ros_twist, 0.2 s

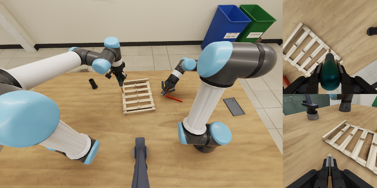R 410 -192 68, -58 58 -57, 70 71 0, 2. L 461 131 192, 0 1 -100, 64 77 1, 37. Camera -91 -2 850, 53 -2 -85, -3 -100 0

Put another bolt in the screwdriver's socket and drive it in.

right_twist: {linear: {x: 0.000, y: 0.000, z: 0.000}, angular: {x: 0.00, y: 0.00, z: 0.00}}
right_gripper: {position: 0.000}
left_twist: {linear: {x: 0.000, y: 0.000, z: -0.002}, angular: {x: 0.00, y: 0.00, z: 0.00}}
left_gripper: {position: 0.027}
